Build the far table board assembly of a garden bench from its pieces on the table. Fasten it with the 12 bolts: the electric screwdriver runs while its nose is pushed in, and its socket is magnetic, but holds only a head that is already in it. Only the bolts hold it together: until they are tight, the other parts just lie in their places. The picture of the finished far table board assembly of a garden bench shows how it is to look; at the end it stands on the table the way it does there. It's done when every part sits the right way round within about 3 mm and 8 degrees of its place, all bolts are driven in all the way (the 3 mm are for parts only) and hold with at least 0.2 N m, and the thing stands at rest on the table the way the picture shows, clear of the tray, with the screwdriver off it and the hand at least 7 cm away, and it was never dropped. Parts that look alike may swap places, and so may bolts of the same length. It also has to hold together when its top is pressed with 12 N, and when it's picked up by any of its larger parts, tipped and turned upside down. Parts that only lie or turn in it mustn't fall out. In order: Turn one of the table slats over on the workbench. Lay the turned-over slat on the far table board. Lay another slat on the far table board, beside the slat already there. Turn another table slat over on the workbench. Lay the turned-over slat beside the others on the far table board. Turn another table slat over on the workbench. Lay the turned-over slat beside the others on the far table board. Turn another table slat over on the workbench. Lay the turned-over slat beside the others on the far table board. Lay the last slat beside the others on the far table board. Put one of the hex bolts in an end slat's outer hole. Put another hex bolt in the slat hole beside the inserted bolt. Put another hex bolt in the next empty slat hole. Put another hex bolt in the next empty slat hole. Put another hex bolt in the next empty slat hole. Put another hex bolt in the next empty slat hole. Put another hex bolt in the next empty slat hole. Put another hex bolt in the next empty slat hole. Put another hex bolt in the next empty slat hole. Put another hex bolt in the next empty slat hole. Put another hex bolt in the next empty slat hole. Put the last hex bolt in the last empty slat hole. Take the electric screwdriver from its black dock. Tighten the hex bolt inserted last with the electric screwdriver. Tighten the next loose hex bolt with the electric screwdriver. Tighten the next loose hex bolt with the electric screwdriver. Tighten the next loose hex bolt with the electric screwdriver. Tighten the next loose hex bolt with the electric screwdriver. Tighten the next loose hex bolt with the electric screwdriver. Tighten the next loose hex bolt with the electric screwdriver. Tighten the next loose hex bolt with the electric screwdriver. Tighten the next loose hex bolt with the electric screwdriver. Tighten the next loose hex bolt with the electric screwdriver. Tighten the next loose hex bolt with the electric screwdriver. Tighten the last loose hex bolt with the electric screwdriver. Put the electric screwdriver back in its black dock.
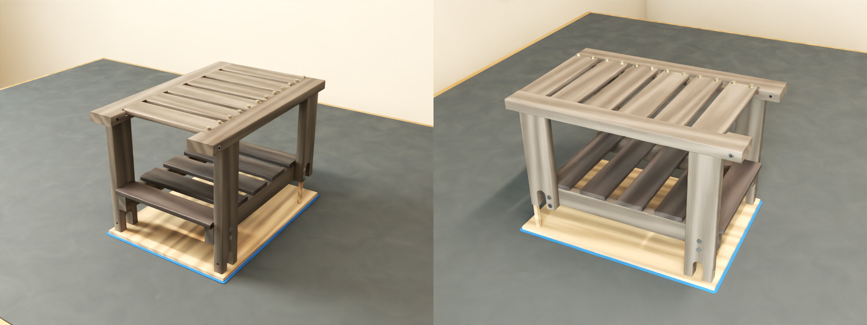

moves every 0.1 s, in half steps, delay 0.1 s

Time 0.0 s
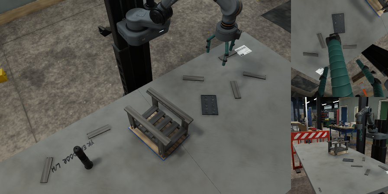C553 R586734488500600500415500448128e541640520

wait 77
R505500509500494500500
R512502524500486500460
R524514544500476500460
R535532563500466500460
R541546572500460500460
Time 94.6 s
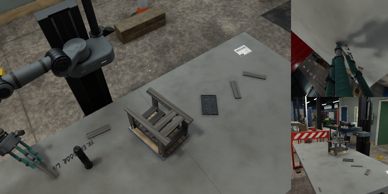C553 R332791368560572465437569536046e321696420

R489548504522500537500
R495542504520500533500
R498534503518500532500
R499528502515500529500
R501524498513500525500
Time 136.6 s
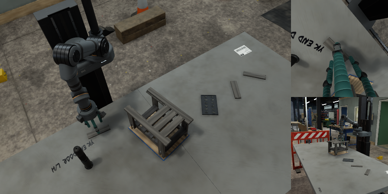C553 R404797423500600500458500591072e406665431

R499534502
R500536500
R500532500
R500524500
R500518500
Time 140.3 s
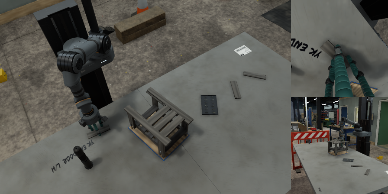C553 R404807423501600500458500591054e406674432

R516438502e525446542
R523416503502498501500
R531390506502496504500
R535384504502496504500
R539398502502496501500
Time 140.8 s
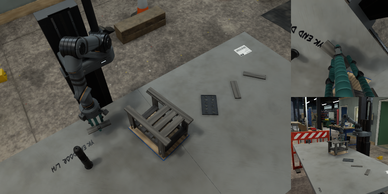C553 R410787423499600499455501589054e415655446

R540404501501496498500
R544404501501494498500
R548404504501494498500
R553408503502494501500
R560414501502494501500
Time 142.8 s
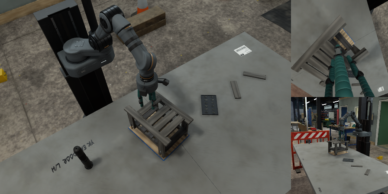C553 R485751426496600497431500573054e455650468

hold
hold
hold
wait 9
R500504500
R500512500
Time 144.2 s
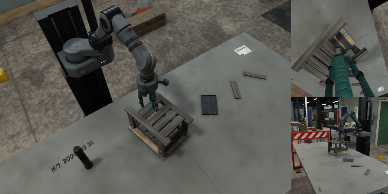C553 R485752426497600497431500572054e454650467

R500518500
R500518500498500499500
R500514500
R499510502
R500508503
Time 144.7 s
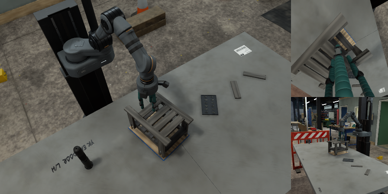C553 R485756426497600497431501572054e455651467

R503504502
R505502504
R503502502502498497500
R500504500504500495500
R500506500505500496500
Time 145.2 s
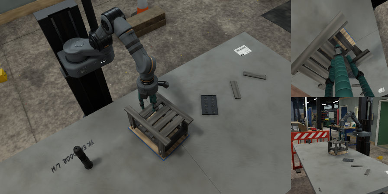C553 R486757427499600498431501572054e455651466

R500504500504500498500
R500504500501500498500
R500504500
R500504500
hold
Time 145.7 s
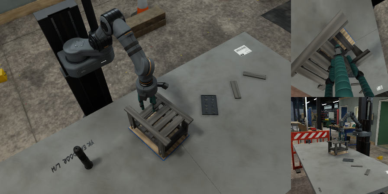C553 R486758427500600499431501572054e455652465

R500502500
hold
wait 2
R500502500500500500515
R500502500500500500507
hold
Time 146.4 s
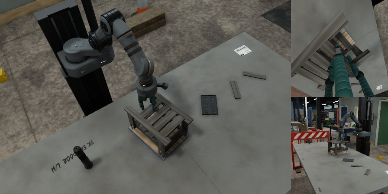C553 R486758427501600500431500572063e455652465

hold
hold
hold
R500498500498500499500
R499496502491500493500
R497494500485500486500e478482541
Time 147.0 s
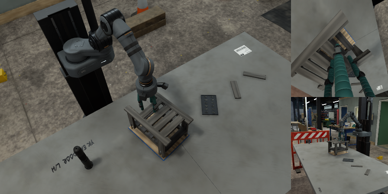C553 R486758426503600497431504572061e454650467

R498494503484500485500
R499496502487500490500
R502500497494500495500
R505500494
R505500494
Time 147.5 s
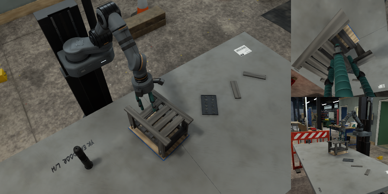C553 R486757426511599488432516571061e451648473

R505498494
R505500494
R506500495
R505500496
R504500498
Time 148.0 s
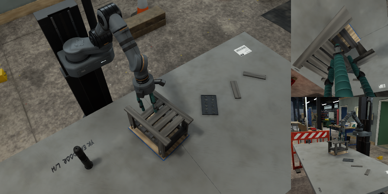C553 R487757425511599488432516571061e451649471

R501500498
hold
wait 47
R499498502
R498494503500498500500
R500484503499488502500
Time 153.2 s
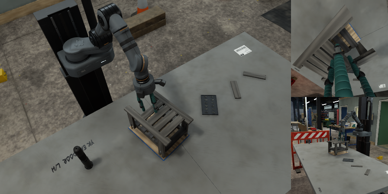C553 R487757425511599488432516571061e451649472

R503478500498476503500
R508478496498458506500
R514482495497442508511
R515484494495436509500
R514488495495434509500
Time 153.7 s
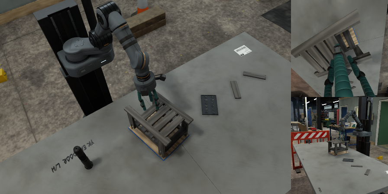C553 R489752424510599490410514542064e451647471

R515490494495432509500
R516490495497430508500
R516492495497430508500
R515492494497432508500
R514492495497432508500
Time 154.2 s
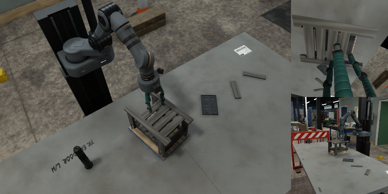C553 R493749423508599491403506478072e453647468

R515490497498432506500
R515490497498432506500
R514490495498432506500
R515492494498432506500
R512492494498438506500
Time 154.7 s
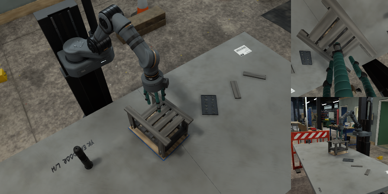C553 R497746422507600493435499424072e455648464

R511494496499452504500
R507496498500468503500
R504500498500484500500
R501500498
R500500500500500500500
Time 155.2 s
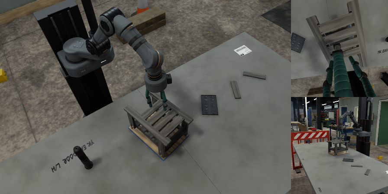C553 R499745421506600495463497407072e456648462

hold
hold
B500503500
B500509500
B500517500
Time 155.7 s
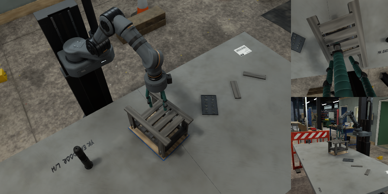C553 R500745421506600495463497407072e457648463

B500525500
R503500502 B500533500
B500541500
B500547500
B500553500
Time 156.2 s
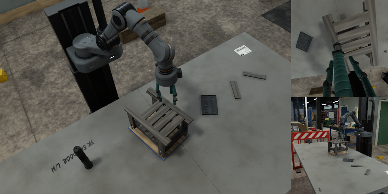C553 R516745432506600495463497407072e473648473

B501558500
B501563500
B500566500
B500569500
B500570500
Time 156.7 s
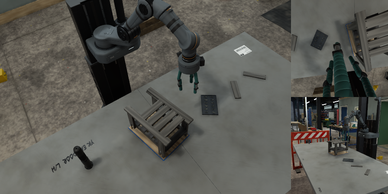C553 R546745450506600495463497407072e502648491

B500571500
B500572500
B500571500
B500568500
B500565500
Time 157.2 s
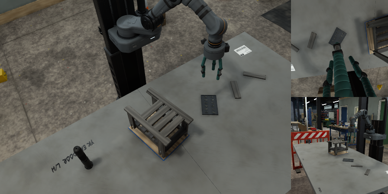C553 R578745470505600494463497407072e534648511

B501562500
B501557500
B500551500
B500545500
B500539500
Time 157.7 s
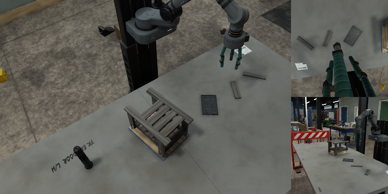C553 R604745486505600494463497407072e560648526

B500532500
B500524500
B500515500
B500507500
hold
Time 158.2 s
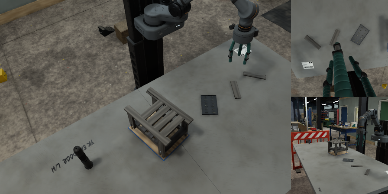C553 R613745492505600494463497407072e569648533

hold
hold
hold
hold
hold
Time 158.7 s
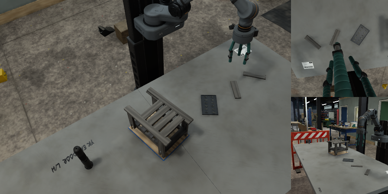C553 R613745491506600495463497407072e569648532

hold
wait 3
R500502500500498500500
R503512500499486502500
R507524498499470502500
R511540496499454504500
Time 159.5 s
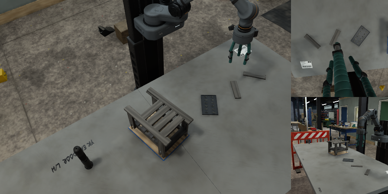C553 R614748491506600495473496404072e570649531

R512550494499442504500
R513556493499434504500
R512556494499430504500
R515556494499430504500
R515558494500430503500
